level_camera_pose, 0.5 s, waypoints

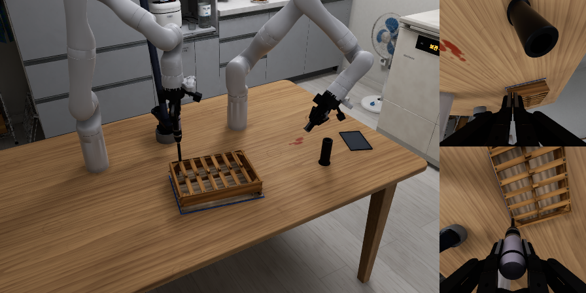R -164 710 1254, 0 100 1, -3 1 -100, 31. L 346 799 1367, -59 77 -23, 14 -19 -97, 2. Camera 955, -1 55 84, 100 1 0
R459678564500600501497501400031 L587700592441577477514481403002

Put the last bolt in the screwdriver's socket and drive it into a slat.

R458679564499600501497501400021 L572698585435571474533496406000
